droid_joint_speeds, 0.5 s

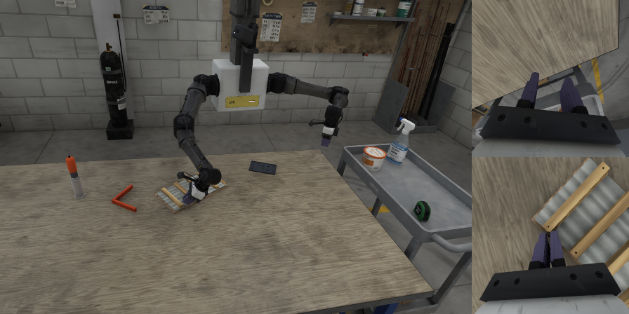R joints 75 29 -89 46 57 -98 -62, 651 -420 54, -18 -55 -82, -98 19 8, 6. L joints 75 68 -75 112 85 -94 90, 465 371 169, 0 0 -100, -73 68 0, 39. Torso joints 262. Base. Camera 1700 -562 969, -80 27 -54, 28 96 6

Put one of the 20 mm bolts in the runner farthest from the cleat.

[-0.02, 0.04, 0.00, -0.01, -0.01, 0.04, -0.03, 1.00, 0.00, 0.00, 0.00, 0.00, 0.00, 0.00, 0.00, 0.58, 0.000, 0.000, 0.000, 0.000]
